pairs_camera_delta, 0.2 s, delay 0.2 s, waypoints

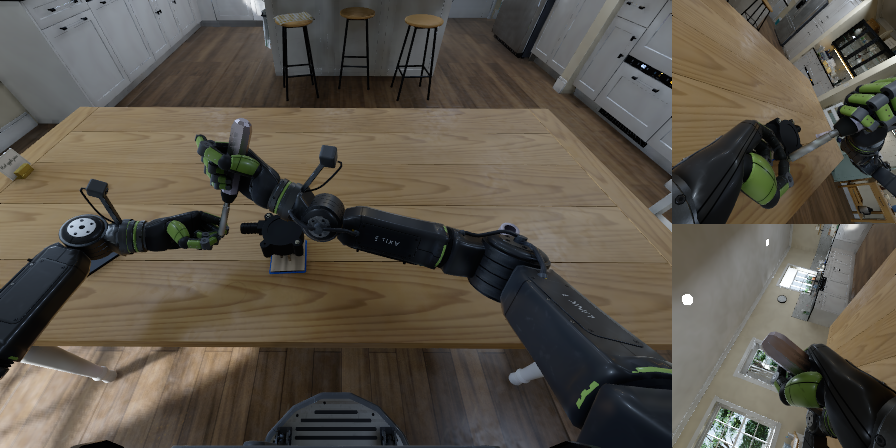R -217 -99 398, -84 -2 -54, -38 -70 61, 0, tips 35 66 101, 20 40 66, 5 39 66, -9 34 62, -22 33 59. L -218 30 527, 92 35 -16, -32 48 -82, 0, tips 18 -41 106, 19 -54 107, 7 -45 63, -11 -43 56, -22 -42 51. Base. Head 0 50. Camera 570, 0 -64 -77

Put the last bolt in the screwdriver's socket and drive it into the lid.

R: position x=-1 y=+1 z=+0 rotation rx=+0.4 ry=+0.2 rz=+0.0 thumb thumb_x=+0 thumb_y=+2 thumb_z=-2 index index_x=+1 index_y=+5 index_z=-9 middle middle_x=-1 middle_y=+6 middle_z=-11 ring ring_x=-2 ring_y=+10 ring_z=-7 little little_x=+0 little_y=+8 little_z=-8 | L: position x=+3 y=-2 z=-2 rotation rx=+0.1 ry=+0.1 rz=+0.0 thumb thumb_x=+3 thumb_y=-17 thumb_z=-12 index index_x=+4 index_y=+17 index_z=-13 middle middle_x=+0 middle_y=+0 middle_z=+0 ring ring_x=+1 ring_y=+0 ring_z=+0 little little_x=+1 little_y=+0 little_z=+1 | base forward=+0 left=+0 turn_left=+0.0
